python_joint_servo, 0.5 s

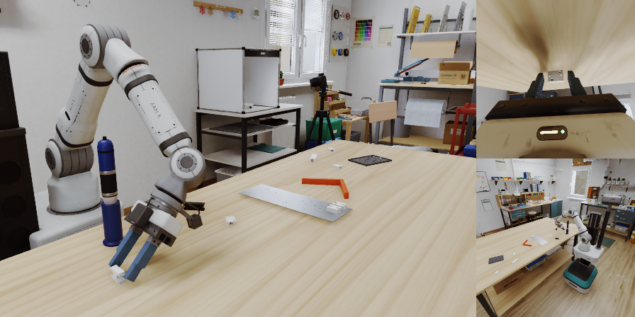R joints 97 35 102 -54 60 -52, -162 -511 780, -69 13 -71, -18 -98 0, 47. Torso joints 306. Base. Camera -544 -1025 1147, 80 54 -25, 56 -83 0
arm.servo_j([1.697, 0.608, 1.775, -0.937, 1.056, -0.901])
arm.gripper.move(0.047)
torso.move(0.306)
base.move(0.000, 0.000, 0.000)

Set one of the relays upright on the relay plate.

arm.servo_j([1.838, 0.528, 1.735, -0.515, 0.912, -1.329])
